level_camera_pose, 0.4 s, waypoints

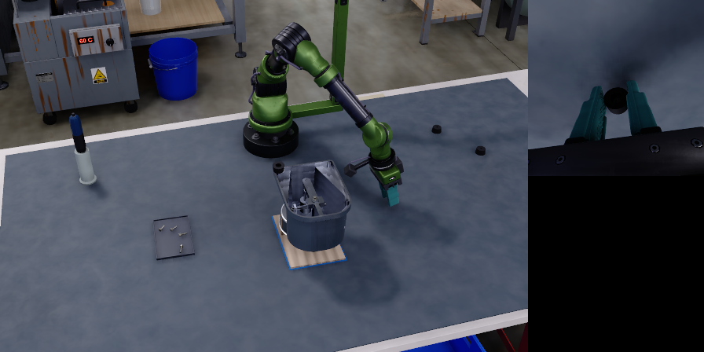R 320 1178 1393, 25 97 6, -29 1 96, 28. Camera 1209, -1 62 78, 100 2 0
R580795598525597506471501596028

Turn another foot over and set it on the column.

R574772596492598480457514589000
